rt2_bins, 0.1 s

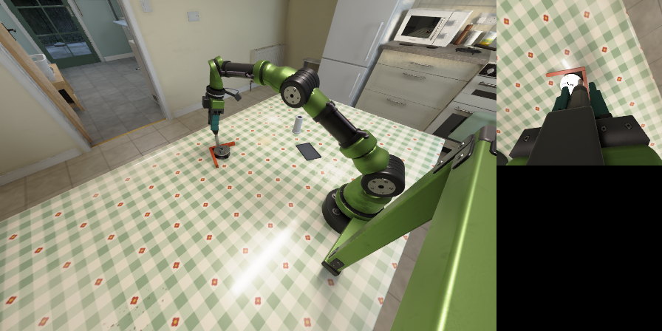R 590 131 153, 10 21 -97, 93 -36 2, 37. Camera 38 445 547, 50 -47 -73, -69 -73 0

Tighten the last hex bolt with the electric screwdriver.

0 127 126 128 128 128 128 255
